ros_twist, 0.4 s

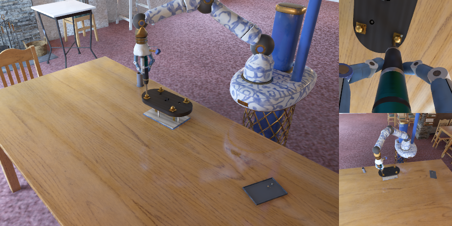R 460 -421 256, 0 3 -100, 98 -19 0, 19, tips 0 -26 145, 12 11 145, -7 7 145. Base. Camera 1382 713 933, -59 -60 -54, -72 70 0

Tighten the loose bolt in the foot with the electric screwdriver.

twist: {linear: {x: -0.001, y: -0.002, z: -0.023}, angular: {x: 0.00, y: 0.00, z: 0.00}}
gripper: {position: 0.021}
thumb: {thumb_x: 0.000, thumb_y: 0.000, thumb_z: 0.000}
index: {index_x: 0.000, index_y: -0.003, index_z: 0.002}
middle: {middle_x: 0.000, middle_y: 0.000, middle_z: 0.000}
cmd_vel: {linear: {x: 0.000, y: 0.000}, angular: {z: 0.000}}
